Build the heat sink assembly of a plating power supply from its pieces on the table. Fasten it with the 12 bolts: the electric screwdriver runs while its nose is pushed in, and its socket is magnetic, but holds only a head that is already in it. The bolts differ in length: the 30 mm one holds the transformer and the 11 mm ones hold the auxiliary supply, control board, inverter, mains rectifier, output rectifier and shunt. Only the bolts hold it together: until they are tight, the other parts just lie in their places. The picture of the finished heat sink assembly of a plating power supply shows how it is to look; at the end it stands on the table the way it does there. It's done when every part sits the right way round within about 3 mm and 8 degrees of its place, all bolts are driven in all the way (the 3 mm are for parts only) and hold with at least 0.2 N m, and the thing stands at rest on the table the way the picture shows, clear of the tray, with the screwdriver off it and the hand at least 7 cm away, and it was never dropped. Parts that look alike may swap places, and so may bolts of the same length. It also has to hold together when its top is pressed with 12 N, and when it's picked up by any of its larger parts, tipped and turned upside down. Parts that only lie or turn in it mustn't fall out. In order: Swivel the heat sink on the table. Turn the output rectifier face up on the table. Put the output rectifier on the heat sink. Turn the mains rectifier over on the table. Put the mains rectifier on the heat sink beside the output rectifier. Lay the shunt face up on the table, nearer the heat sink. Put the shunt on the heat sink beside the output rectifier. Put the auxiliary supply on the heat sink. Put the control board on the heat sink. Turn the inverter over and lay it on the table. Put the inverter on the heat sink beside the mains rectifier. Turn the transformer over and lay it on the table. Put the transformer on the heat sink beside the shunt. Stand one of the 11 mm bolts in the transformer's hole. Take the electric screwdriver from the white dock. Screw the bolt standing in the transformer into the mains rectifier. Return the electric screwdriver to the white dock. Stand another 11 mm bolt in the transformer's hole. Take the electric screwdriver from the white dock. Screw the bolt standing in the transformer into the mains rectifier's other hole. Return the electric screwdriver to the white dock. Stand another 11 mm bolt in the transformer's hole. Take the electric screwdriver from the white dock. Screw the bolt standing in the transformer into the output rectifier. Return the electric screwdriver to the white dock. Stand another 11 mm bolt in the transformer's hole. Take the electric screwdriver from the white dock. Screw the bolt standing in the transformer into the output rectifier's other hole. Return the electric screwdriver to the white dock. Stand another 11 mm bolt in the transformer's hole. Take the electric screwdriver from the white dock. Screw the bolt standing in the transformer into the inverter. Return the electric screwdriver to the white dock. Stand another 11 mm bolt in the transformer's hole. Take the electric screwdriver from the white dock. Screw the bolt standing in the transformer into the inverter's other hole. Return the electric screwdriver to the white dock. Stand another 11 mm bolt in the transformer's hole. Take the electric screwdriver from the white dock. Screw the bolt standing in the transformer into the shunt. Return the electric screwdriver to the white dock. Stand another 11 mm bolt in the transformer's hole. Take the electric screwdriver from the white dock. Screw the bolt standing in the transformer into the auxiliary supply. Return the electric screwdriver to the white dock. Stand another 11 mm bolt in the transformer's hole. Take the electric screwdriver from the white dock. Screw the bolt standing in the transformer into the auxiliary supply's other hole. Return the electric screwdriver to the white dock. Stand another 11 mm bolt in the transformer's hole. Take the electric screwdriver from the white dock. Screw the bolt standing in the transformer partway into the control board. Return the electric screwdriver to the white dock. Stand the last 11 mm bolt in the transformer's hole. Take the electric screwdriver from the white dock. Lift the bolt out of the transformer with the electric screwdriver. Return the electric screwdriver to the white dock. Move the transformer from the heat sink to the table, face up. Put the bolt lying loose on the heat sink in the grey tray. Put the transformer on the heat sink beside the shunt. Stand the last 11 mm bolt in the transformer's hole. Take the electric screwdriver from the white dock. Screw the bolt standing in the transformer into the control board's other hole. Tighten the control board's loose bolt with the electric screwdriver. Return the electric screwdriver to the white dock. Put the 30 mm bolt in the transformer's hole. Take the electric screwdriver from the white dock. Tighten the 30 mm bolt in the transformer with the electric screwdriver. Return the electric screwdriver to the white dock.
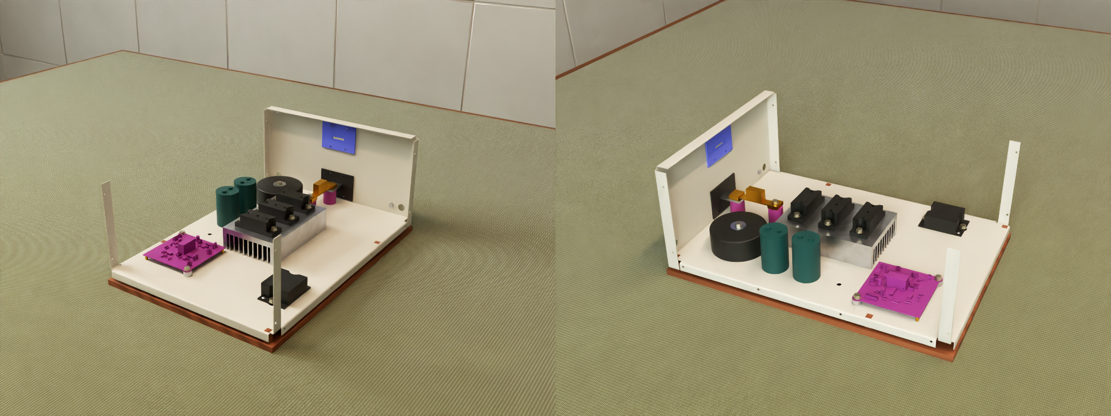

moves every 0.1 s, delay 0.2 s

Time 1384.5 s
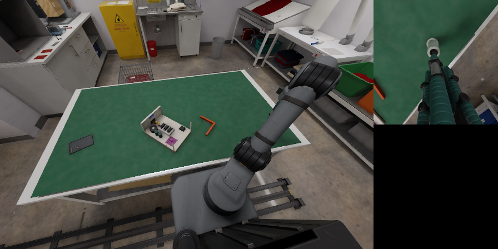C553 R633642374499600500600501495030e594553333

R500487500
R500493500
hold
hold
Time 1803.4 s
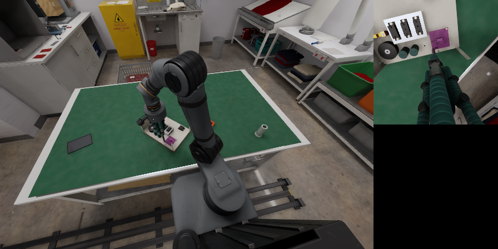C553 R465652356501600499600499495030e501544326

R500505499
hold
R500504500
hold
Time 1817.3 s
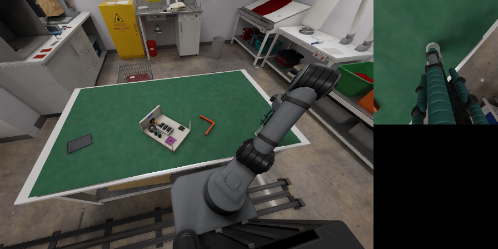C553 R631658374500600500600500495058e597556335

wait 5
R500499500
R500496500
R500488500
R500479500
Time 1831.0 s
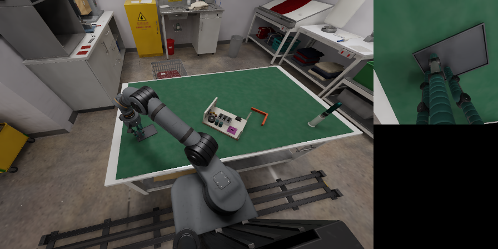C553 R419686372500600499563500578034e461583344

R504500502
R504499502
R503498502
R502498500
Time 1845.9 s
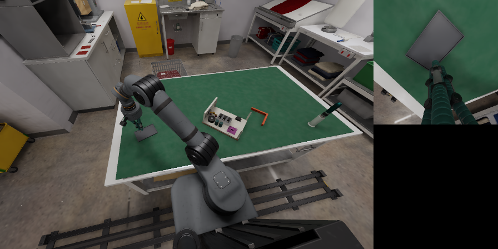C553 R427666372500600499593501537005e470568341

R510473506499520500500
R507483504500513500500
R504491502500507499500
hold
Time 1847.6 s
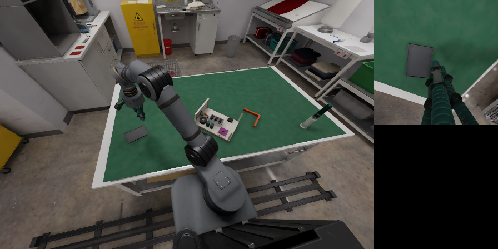C553 R434648376500600499600500494005e477560339

B499433500
B499432500
B498432499
B498432499
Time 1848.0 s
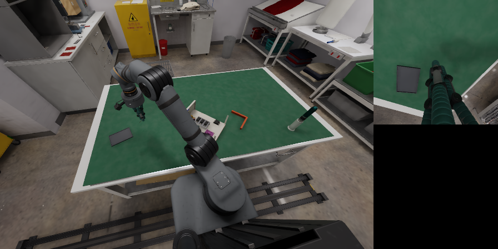C553 R434648376500600500600500494005e477560340

B498434500
B499437500
B499442500
B499447500
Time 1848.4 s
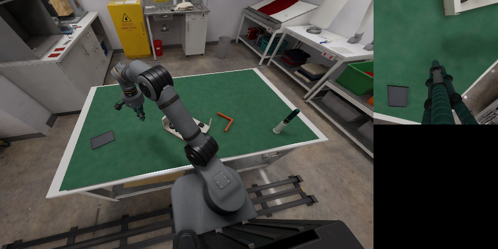C553 R434648376500600499600500494005e480560340

B499454500
B499461500
B500469500
B499477500
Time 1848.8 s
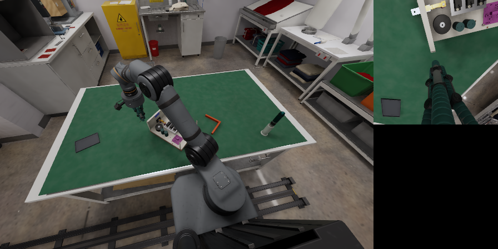C553 R433648376500600499600500494005e477560339

B499486500
hold
hold
hold
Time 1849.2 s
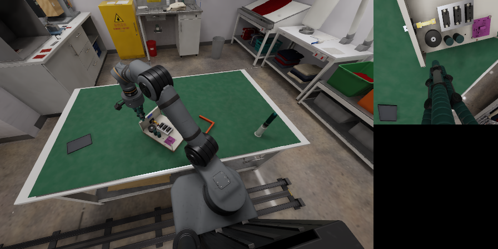C553 R433648376500600499600500494005e477560340

hold
hold
hold
hold
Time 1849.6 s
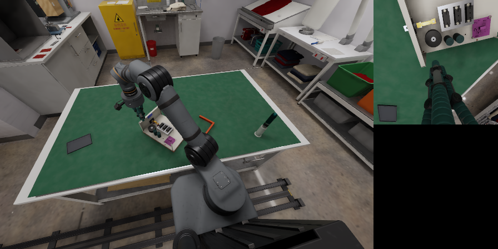C553 R434648376500600499600500494005e477560339

hold
hold
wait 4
R500500500502500498500
R501500500506500496500
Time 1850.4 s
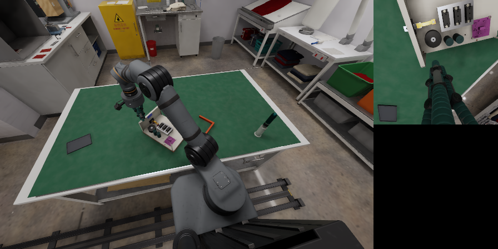C553 R434648376500600499600500494005e477560339

R502500498513500491500
R503499497521500486500
R502499499528500481500
R502498500532500478500
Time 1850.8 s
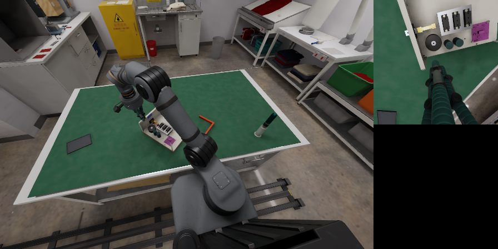C553 R434648376505600506600496493005e475559335

R503499504533500478500
R505500507531499480500
R506507509525499484500
R506515510518500489500
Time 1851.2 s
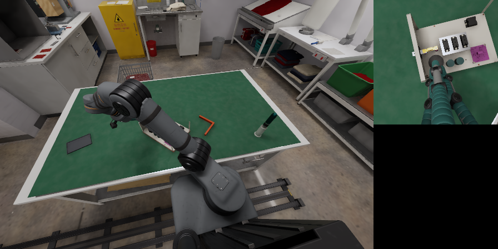C553 R436648376531584544595472487005e460562320

R507523510511500493500
R506529508506500496500
R505530506
R504528505501499499500
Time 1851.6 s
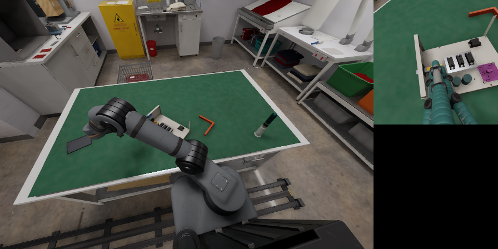C553 R439654380546556569587458475005e447575316

R503521504501499499500
R501513503
R500506501
R501502500
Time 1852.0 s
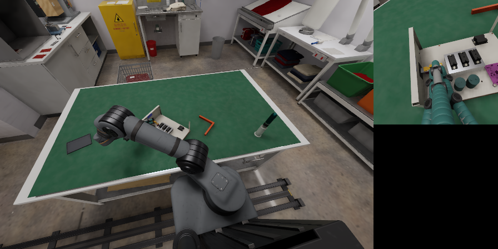C553 R441666383548551571586457473005e443584318

hold
R500500500
hold
hold
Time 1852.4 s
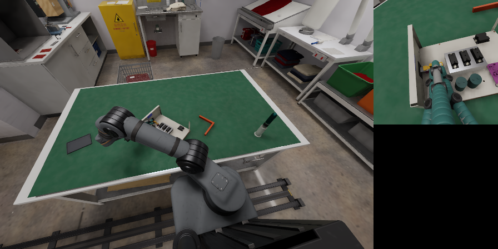C553 R441667383547552571586457474005e443585319

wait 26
R500500500501500500500
R500501500502500499500
R499502499502500499500
R498502498504500498500
R498503498505500497500
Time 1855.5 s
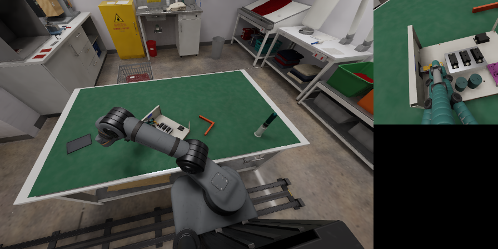C553 R441668383548551572586457473005e443586319

R499504498505500496500
R499503499505499496500
R499503498506499497500
R498504497506500497500
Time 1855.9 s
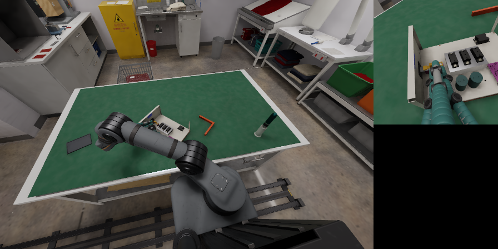C553 R440669382550544575584455470005e440591317

R498504498505500496500
R499504498505500496500
R499504498505499498500
R499504499504499498500
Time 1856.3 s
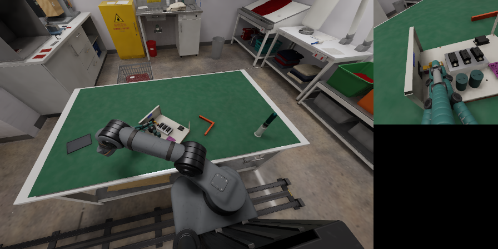C553 R440670382552535578582453467005e437598315

R499503499
R500502500
R500502500
hold
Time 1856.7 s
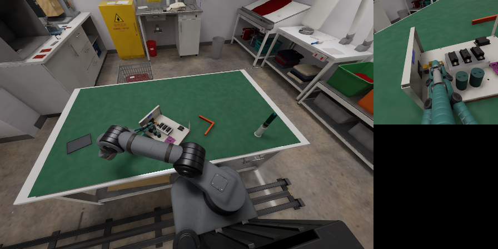C553 R439672381552529580580452465005e435604313

hold
R500501500
hold
R500501500
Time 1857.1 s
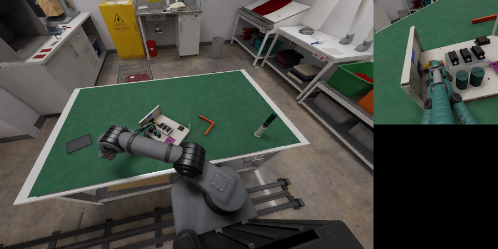C553 R439672381552529580581452465005e435604313

hold
R500501500
R500501500
R500501500
R500501500
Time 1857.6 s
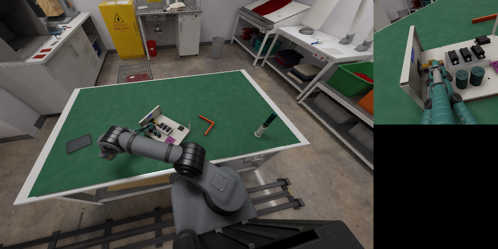C553 R439673381552529580580452465005e435605313

R500501500
R500501500
hold
hold
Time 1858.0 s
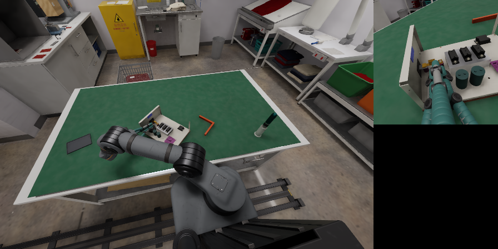C553 R439673381552529580581452465005e435605313

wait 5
R499501500
R499502500
R500502500
hold
R500501500
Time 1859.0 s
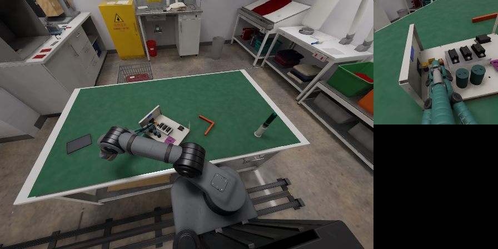C553 R439674381552529580580452465005e435606313

R500501500
hold
hold
hold
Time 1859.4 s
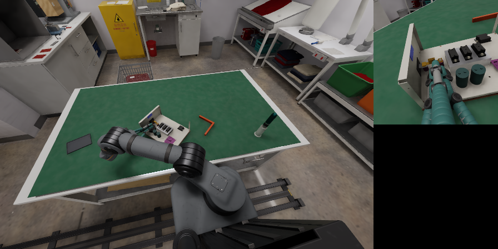C553 R439674381552529580581452465005e435606313

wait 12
R500500500500500500514
R500500500500500500508
hold
hold
hold
hold
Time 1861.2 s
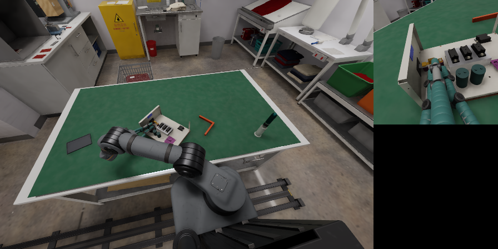C553 R439674381552529580581452465014e435606313

hold
R500499500
hold
R499497499
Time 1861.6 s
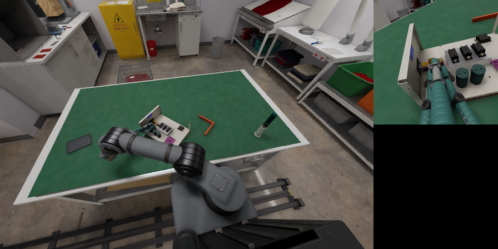C553 R439674381552529580581452465014e435606313

R498495497500500500506
R498490496
R499484495499500500540
R504477496498501501540
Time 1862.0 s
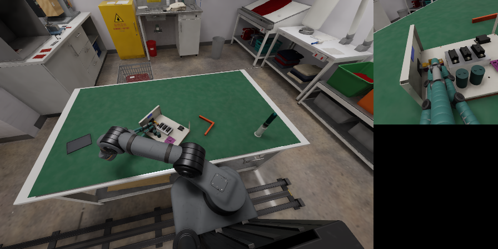C553 R439673380552529580581452465015e435605312

R509470497496501503536
R516464497494500504500
R524461498492500505500
R528459499491501506500
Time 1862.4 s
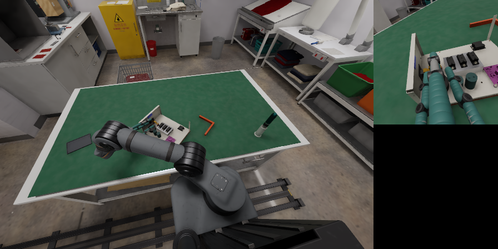C553 R440663378552533579582453466044e438593312

R529459500490502506500
R528459500490501506500
R528459499490501506500
R530460499490501506500
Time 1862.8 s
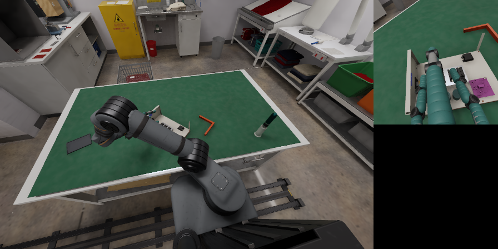C553 R451646378547548574586457473062e454566314

R532464499489501506500
R536473499487502507500
R541483499486502508500
R545492499484501509500
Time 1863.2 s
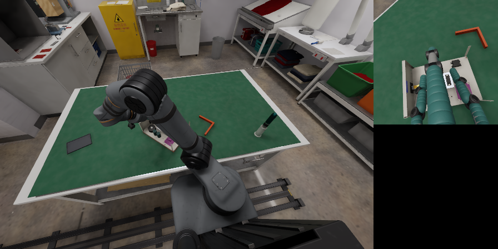C553 R464629377541564565590462480062e480548314

R549498498483501511500
R551501498482501511500
R551501499481501511500
R550501498482500511500
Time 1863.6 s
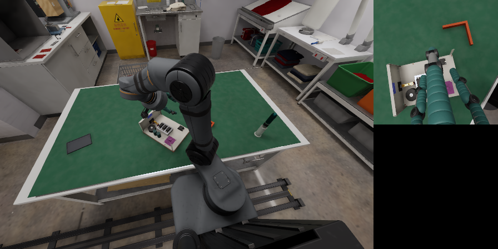C553 R484624376531583547595472487062e508540314

R550501498483500511500
R551501497485501510500
R550500498487500508500
R550500499491500505500
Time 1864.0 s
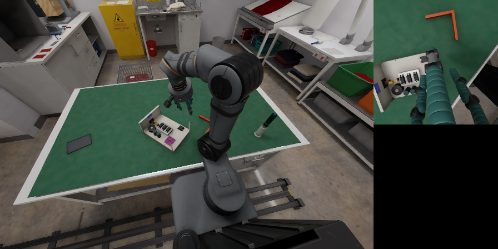C553 R503625375517595526599485493062e530539313

R551500499494500503500
R552500498495500502500
R552500498496500502500
R551500499496500502500
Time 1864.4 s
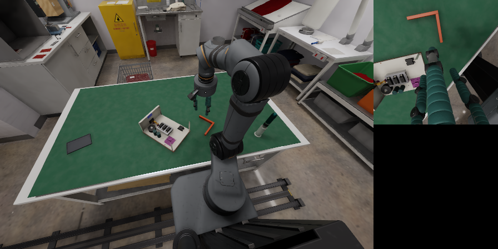C553 R528625375505600509600495494062e542539313

R551500499496500502500
R552500499497500501500
R553500499498500501500
R553500499498500500500
